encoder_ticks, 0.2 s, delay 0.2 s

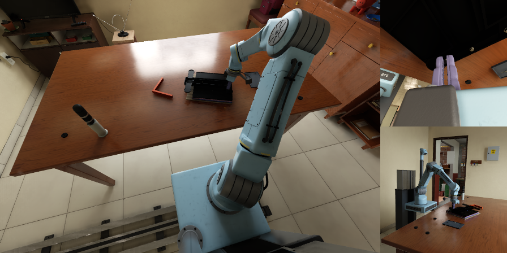R joints 38 41 24 96 -35 58 -68, 561 -195 71, -2 2 -100, 74 -67 -3, 6. Torso joints 414. Base. Camera 8 168 628, 52 -13 -84, -24 -97 0
2477,2509,2326,3136,1648,2706,1269,6,414,0,0,2048

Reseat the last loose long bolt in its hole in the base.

2498,2514,2359,3136,1613,2722,1127,0,414,0,0,2048
